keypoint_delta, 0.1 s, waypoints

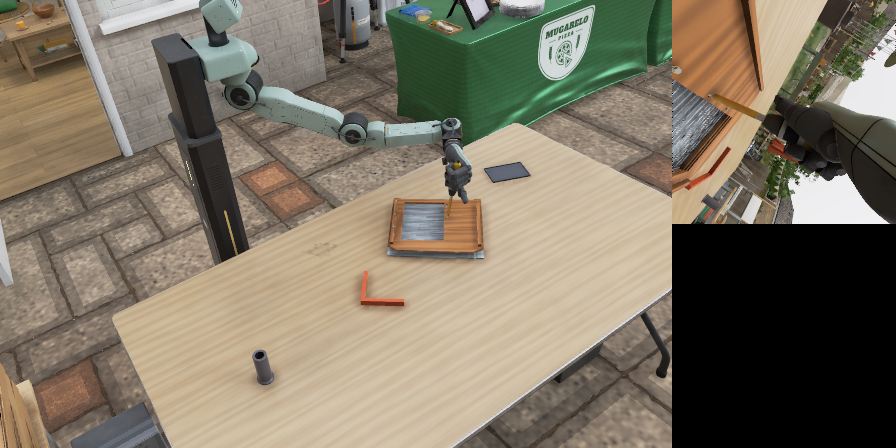R 236 1152 1565, -67 17 -72, 74 10 -67, 0, tips 80 114 95, 28 39 86, 7 37 71, -15 37 63. Base. Camera 1331, -6 63 78, 100 10 0

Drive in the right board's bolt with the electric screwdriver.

R499499499498502504504503498t499500501i500500497m499502499r500502497 B500500500
